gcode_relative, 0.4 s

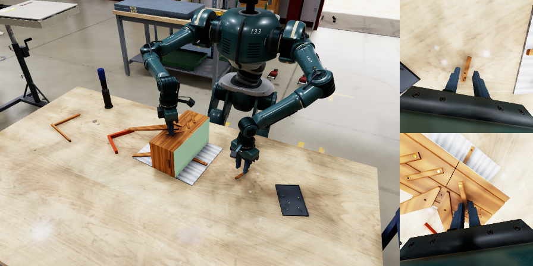R 556 -127 178, 0 0 -100, 77 64 0, 10. L 501 170 48, 1 0 -100, -43 -90 0, 30. Base. Camera 1320 350 860, -72 -33 -61, -42 91 1

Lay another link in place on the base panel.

T1 G91 G1 X-1.1 Y-2.0 Z-5.4 A0.2 B-0.5 C-0.5 S0.0
